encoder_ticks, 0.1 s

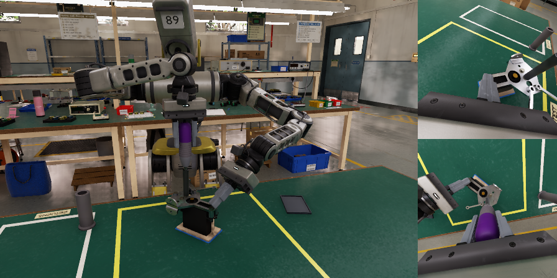R joints 97 12 -82 83 -84 100 62, 449 -4 1015, 0 -1 -100, 17 -99 1, 36. L joints 55 44 -68 95 -93 39 -28, 521 70 865, 35 -72 -60, -90 -44 0, 0. Torso joints 377. Base. Camera 1174 -16 1234, -95 10 -28, 11 99 -1
3156,2185,1113,2989,1090,3191,2751,36,2669,2549,1278,3134,994,2492,1725,0,377,0,0,2048

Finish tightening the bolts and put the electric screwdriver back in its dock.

3150,2183,1112,2985,1092,3188,2748,26,2667,2544,1271,3125,992,2498,1723,0,376,0,0,2048
